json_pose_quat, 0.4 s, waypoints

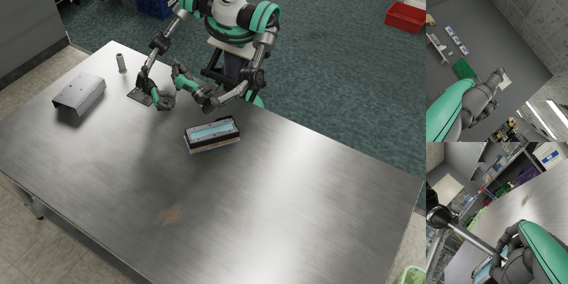R 628 66 168, -38 92 -10, 93 37 -7, 0, tips 18 40 106, 19 55 108, 7 45 63, -10 43 56, -22 42 51. L 593 83 389, -70 -64 32, -71 62 -32, 0, tips 66 -95 79, 22 -43 75, 5 -42 74, -11 -39 72, -29 -43 73. Base. Camera 1542 853 1349, -53 -35 -77, -54 84 -1
{"right": {"position": [0.628, 0.066, 0.168], "rotation": [0.569, -0.435, -0.602, -0.352], "gripper": 0.000, "thumb": [0.018, 0.040, 0.106], "index": [0.019, 0.055, 0.108], "middle": [0.007, 0.045, 0.063], "ring": [-0.010, 0.043, 0.056], "little": [-0.022, 0.042, 0.051]}, "left": {"position": [0.593, 0.083, 0.389], "rotation": [0.696, 0.114, -0.572, 0.419], "gripper": 0.000, "thumb": [0.066, -0.095, 0.079], "index": [0.022, -0.043, 0.075], "middle": [0.005, -0.042, 0.074], "ring": [-0.011, -0.039, 0.072], "little": [-0.029, -0.043, 0.073]}, "base": [0.000, 0.000, 0.000]}

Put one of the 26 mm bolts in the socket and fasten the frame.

{"right": {"position": [0.640, 0.039, 0.167], "rotation": [0.545, -0.447, -0.614, -0.356], "thumb": [0.018, 0.036, 0.106], "index": [0.018, 0.059, 0.108], "little": [-0.021, 0.042, 0.051]}, "left": {"position": [0.593, 0.083, 0.388], "rotation": [0.700, 0.113, -0.568, 0.418], "thumb": [0.064, -0.096, 0.079], "index": [0.022, -0.043, 0.072], "middle": [0.005, -0.042, 0.070], "ring": [-0.011, -0.039, 0.068], "little": [-0.029, -0.043, 0.072]}}
